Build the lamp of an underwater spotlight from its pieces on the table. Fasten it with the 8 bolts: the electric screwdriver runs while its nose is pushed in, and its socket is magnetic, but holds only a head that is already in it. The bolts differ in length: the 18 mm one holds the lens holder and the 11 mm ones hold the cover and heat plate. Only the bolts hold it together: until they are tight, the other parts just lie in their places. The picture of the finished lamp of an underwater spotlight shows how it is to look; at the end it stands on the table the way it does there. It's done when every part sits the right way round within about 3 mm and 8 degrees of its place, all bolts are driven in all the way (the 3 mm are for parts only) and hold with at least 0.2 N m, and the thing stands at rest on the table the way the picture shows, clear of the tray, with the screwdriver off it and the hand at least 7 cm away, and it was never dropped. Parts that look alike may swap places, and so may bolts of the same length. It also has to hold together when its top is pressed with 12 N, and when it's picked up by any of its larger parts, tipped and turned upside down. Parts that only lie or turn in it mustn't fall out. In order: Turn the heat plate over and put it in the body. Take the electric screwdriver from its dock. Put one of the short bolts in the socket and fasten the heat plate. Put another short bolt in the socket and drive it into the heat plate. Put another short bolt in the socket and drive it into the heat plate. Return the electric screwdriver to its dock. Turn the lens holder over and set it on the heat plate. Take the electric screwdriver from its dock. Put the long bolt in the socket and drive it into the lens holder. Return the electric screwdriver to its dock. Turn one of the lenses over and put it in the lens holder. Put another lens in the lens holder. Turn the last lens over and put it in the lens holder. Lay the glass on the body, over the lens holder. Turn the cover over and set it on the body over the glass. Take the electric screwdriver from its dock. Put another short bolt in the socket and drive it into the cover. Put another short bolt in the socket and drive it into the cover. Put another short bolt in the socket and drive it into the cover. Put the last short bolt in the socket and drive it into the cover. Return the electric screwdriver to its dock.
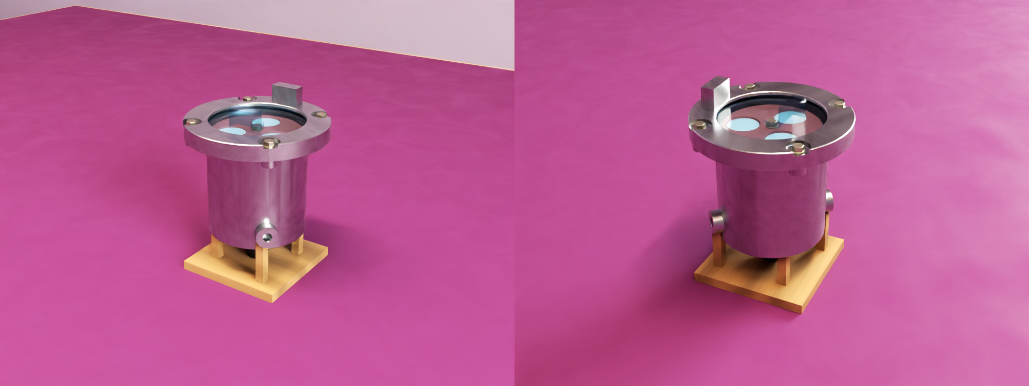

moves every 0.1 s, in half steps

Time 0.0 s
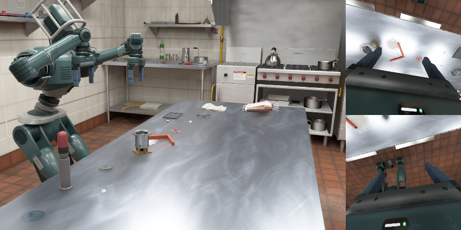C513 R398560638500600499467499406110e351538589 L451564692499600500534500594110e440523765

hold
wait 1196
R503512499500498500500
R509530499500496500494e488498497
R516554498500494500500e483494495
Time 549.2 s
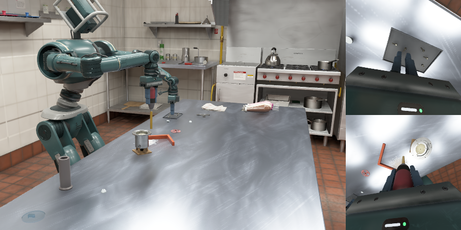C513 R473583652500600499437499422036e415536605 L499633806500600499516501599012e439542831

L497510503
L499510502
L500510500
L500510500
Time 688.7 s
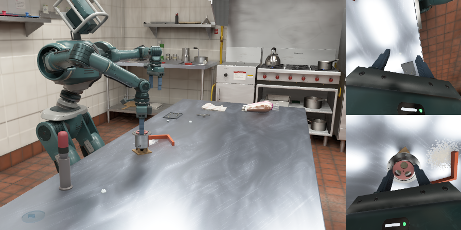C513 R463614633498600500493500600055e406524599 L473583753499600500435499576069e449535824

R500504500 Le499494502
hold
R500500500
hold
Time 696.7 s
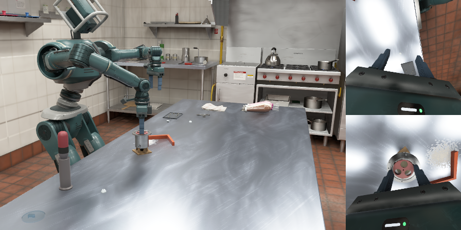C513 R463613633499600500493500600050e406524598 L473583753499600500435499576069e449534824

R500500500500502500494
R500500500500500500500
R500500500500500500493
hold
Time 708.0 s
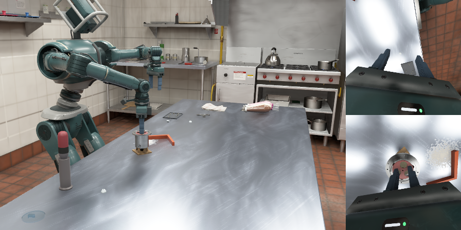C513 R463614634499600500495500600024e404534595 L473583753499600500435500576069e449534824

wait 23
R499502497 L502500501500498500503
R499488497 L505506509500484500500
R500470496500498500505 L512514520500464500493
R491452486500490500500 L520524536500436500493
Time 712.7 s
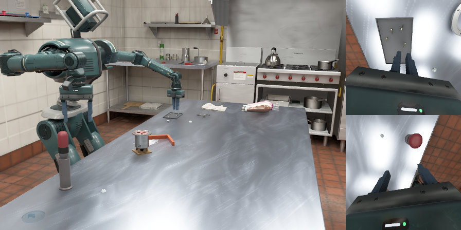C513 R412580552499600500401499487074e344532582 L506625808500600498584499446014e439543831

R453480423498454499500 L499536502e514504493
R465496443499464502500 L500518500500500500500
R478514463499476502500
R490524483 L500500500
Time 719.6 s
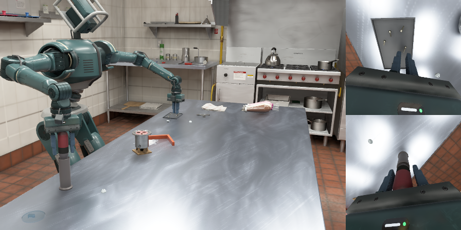C513 R402605537499600499410499456044e344536582 L506632808500600498584499446014e441543829

R500500500500500500460
R500500500500500500460
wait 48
R500498500
R498482499
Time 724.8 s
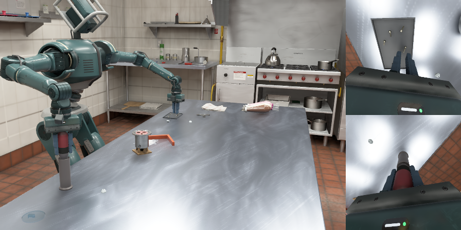C513 R402605537500600499410499456035e344536582 L506632808500600498584499446014e441543829

R497462501
R499430502
R500408500
R500394500
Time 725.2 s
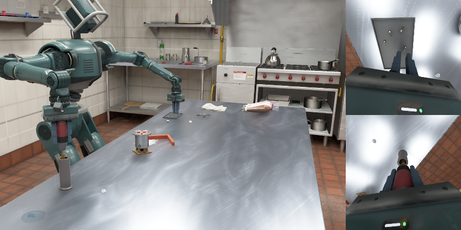C513 R402592537500600499410499457035e342535582 L506632808500600498584499446014e441543829

R502394501
R503406503
R507418509
R519450529500496500500
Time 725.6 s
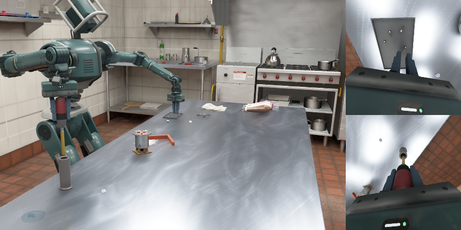C513 R402575537500600499410499457035e344533582 L506632808500600498584499446014e441543829

R537478553500492500500
R549498576499490502500
R557502590500490500500
R559502595502490501500
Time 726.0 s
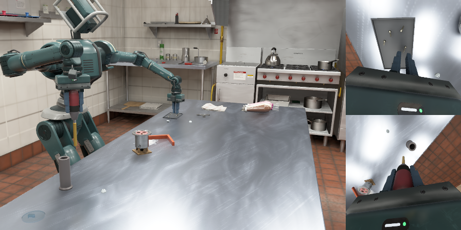C513 R412571552499600498413499451035e345532582 L506632808500600498584499446014e441543829

R557502594502490501500e520488497
R558502592501490498500
R557500590501490498500
R557500590502490501500
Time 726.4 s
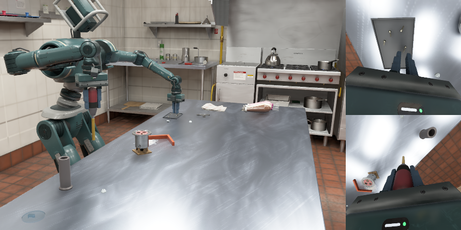C513 R424571571500600499417499445035e351530581 L506632808500600498584499446014e441542829

R557500590502490501500e548486498
R556500591501490498500 Le497506503
R555502593501490498500e555482503
R555502589500490500500
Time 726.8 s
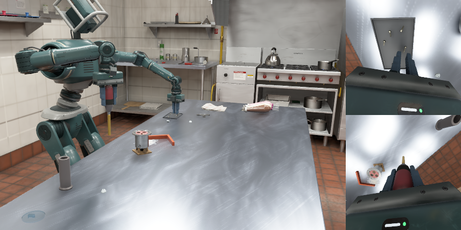C513 R435572590500600499421499439035e362528581 L506632808500600498584499446014e441543829

R555498589500490500500
R554502591500490500500
R556502591500490500500
R558502592501490498500e579484523
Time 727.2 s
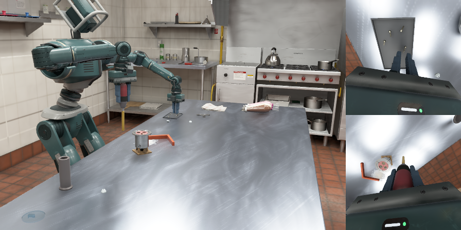C513 R447572609499600498425499433035e377525584 L506632808500600498584499446014e441543829

R558504592501490498500
R556502591500490500500
R557502590502490501500
R557502590500490500500
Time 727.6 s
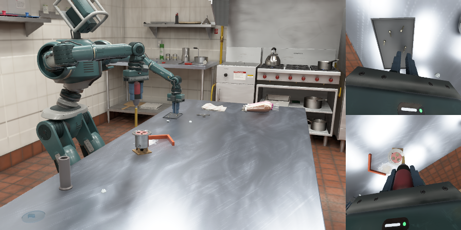C513 R459573628499600499431499428035e395523591 L506632808500600498584499446014e441543829

R554504591501490498500e577490550
R552502590501490498500
R549502582501492498500
R536514560500494500500
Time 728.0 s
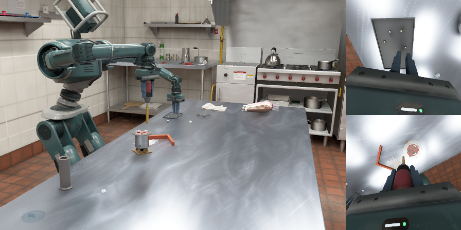C513 R470574647500600499436499424035e410522602 L506632808500600498584499446014e441543829

R524530538
R509536514
R502532505501500498500
R498518499
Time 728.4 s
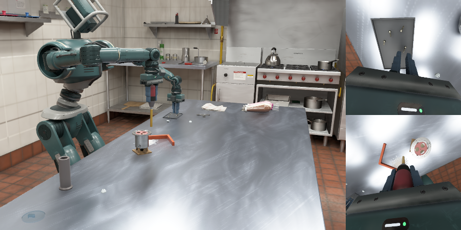C513 R473581652500600499437499423035e414525605 L506632808500600498584499446014e441543829

hold
R500498500
hold
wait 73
L500500500500500500497
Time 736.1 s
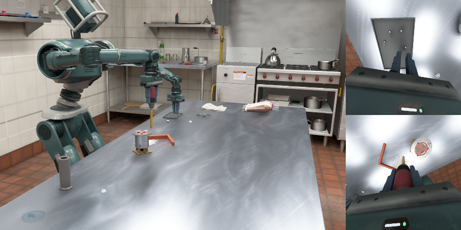C513 R473582652500600499437499423035e414525605 L506632808500600498584499446014e441543829

L501504503500504500507
L503508503500506500506
L505510504500506500500
L506510502500506500500
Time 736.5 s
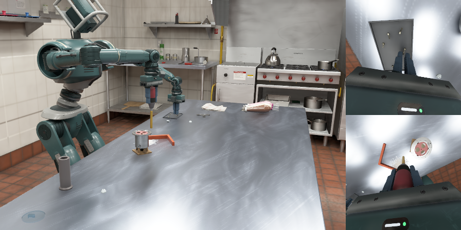C513 R473582652500600499437499423035e414525605 L507634809500600498582499442007e442543829

L502512501500506500500
L500512500
L500510500
L500508500
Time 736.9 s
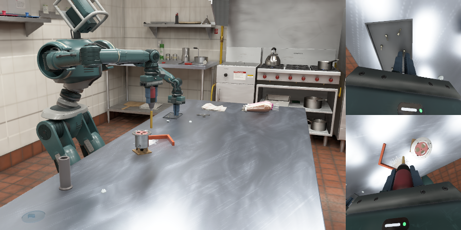C513 R473582652500600499437499423035e414525605 L507636809500600498581499441007e443544828

L500506500
L502504501
L502504501
L500504500
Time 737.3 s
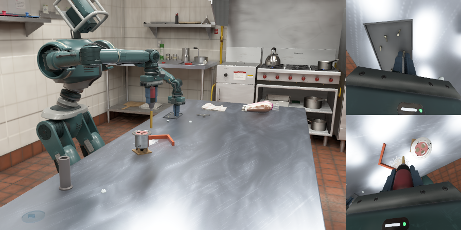C513 R473582652500600499437499423035e414525605 L507637809500600498581499441007e443545827

hold
L500504500
L500506500
L500500500
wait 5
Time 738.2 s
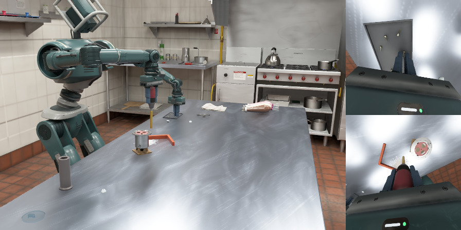C513 R473582652500600499437499423035e414525605 L507637809500600499581499441007e443545827

L500500500500500500497
hold
hold
hold
hold
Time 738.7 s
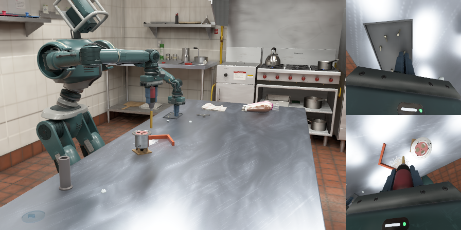C513 R473582652500600499437499423035e414525605 L507637809500600499581499441002e443545827

L500500500500500500497
hold
hold
L500500500500500500505
hold
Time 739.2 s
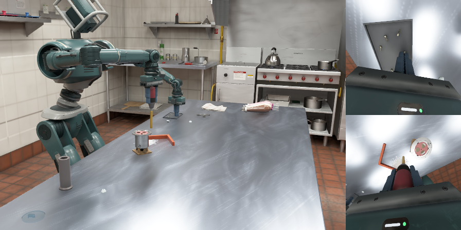C513 R473582652500600499437499423035e414525605 L507637809500600499581499441002e443545827

hold
hold
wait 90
L500490500
L498474499
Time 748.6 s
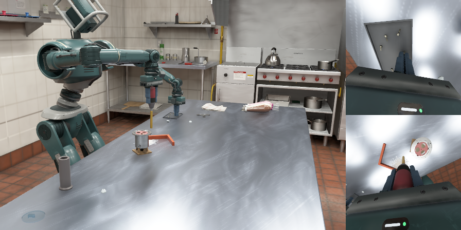C513 R473582652500600499437499423035e414525605 L507636809500600499581499441002e443545828

L499454493498502499500
L497438480497508501500
L493444454490524504500
L484470421477544508500
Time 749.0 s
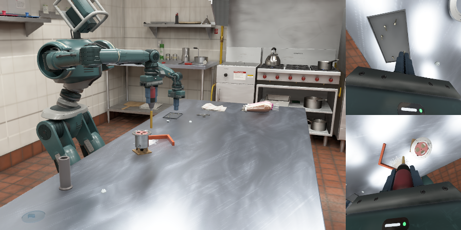C513 R473582652500600499437499423035e414525605 L506625802498600493573497432002e441542830

L479492397469560507500
L475500389466564504500
L474500388463562500500
L475500389462562498500
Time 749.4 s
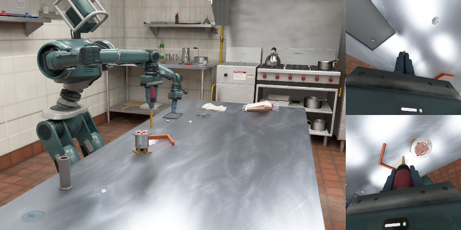C513 R473582652500600499437499423035e414525605 L501624779488595472536478409002e444544827

L479498390459562494500
L477496392459560490500e525516475
L476494393458558487500
L477494390457556483500
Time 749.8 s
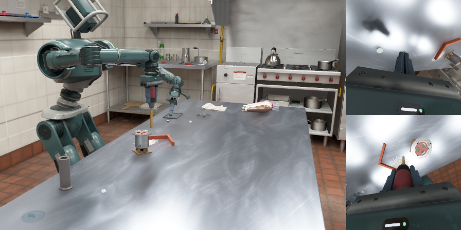C513 R473582652500600499437499423035e414525605 L496623755478585452493450414002e449547822

L477496390454554480500
L476496387453552477500
L475496389452550474500
L477498390453546473500
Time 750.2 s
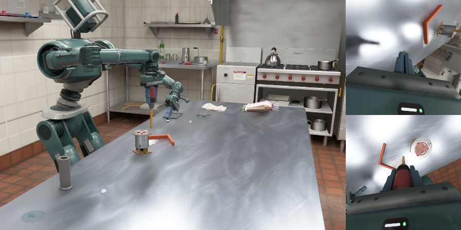C513 R473582652500600499437499423035e414525605 L491622732471570435455430444002e453555815

L476498393451542472500
L474494393448542468500
L476492393448538464500e511548451
L478492394447534461500
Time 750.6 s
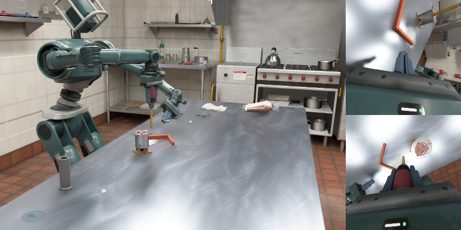C513 R473582652500600499437499423035e414525605 L486621709465551422428432488002e456566805

L477492396447530461500
L479492397447528460500
L480490395446524457500
L479492397444520456500
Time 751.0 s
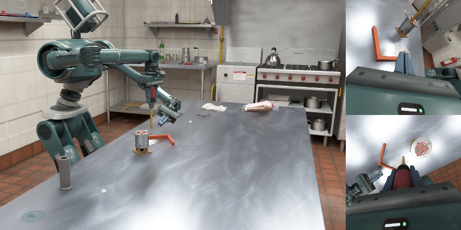C513 R473582652500600499437499423035e414525605 L482619690461532414414454522002e456578791

L476494398444516456500
L476494398446512457500
L478496405456508465500
L478502420472504478500
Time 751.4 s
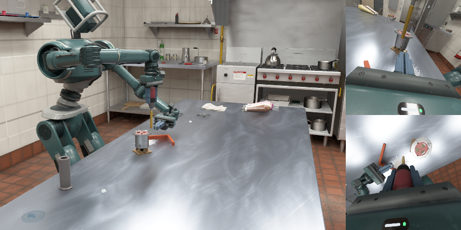C513 R473582652500600499437499423035e414525605 L478618669459510409409492540002e452589772

L477506433486500488500
L475506438
L478506448
L483504461
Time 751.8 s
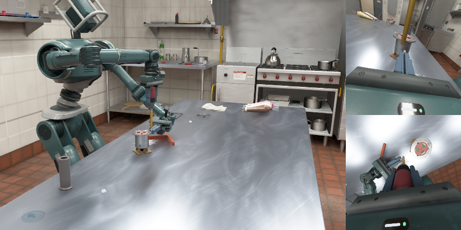C513 R473582652500600499437499423035e414525605 L473619656460507409409500541002e450591761

L490502477
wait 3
L500500500
hold
hold
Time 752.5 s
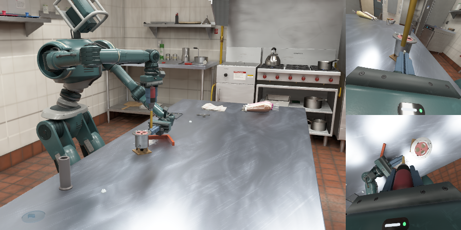C513 R473582652500600499437499423035e414525605 L471619653460507409408500540002e449591758

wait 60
R499498502
R496500505
R494502509
R494506509
R495508507
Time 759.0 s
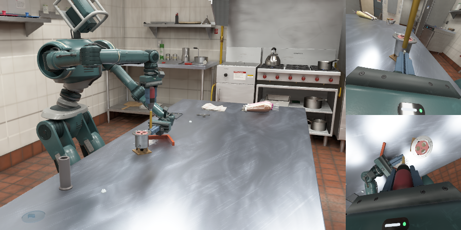C513 R473583653500600499437499423035e414526605 L471619653460507409409500540002e449591758

R495508502
R497506501
hold
R501500503
